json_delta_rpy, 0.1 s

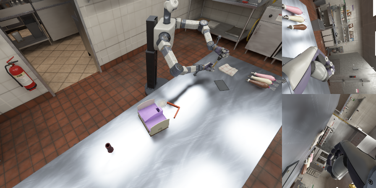R 638 -139 101, 98 -6 -17, 6 100 0, 0, tips 18 39 106, 19 51 108, 6 44 70, -9 40 63, -21 40 57. L 669 -189 336, 19 -93 31, -94 -8 33, 0, tips 18 -32 122, 21 -41 122, 5 -34 118, -10 -39 74, -22 -37 72. Base. Camera 375 -1476 1075, -28 60 -75, 93 36 -7

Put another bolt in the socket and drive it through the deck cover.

{"left": {"position": {"x": -5.0, "y": -3.4, "z": -4.3}, "rotation": {"roll": 4.1, "pitch": -4.1, "yaw": -0.4}}}
